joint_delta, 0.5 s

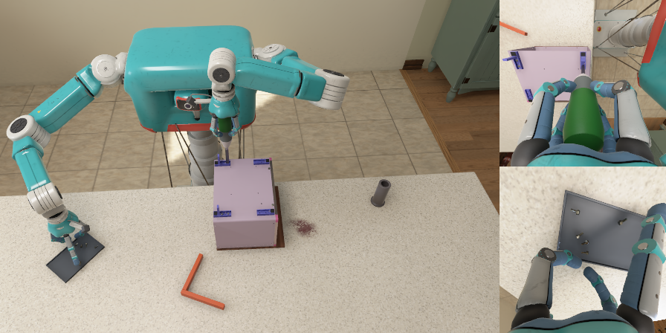R joints 50 60 -43 88 73 -93 100, 502 -381 32, 0 0 -100, 37 -93 0, 9, tips 0 -11 111, 96 0 108, 0 11 111, -96 0 108. L joints 102 49 -54 114 -64 105 -41, 335 110 317, -1 -1 -100, -71 -71 1, 28, tips 0 23 122, 21 0 123, 0 -18 122, -21 0 122. Torso joints 363. Base. Camera 1139 148 1088, -65 2 -76, 5 100 -1

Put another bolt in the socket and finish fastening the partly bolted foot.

R497499499499498503499501t500500500i500500500m500500500r500500500 L580532450463556483458485t500477487i460495469m499538469r539495471 T503
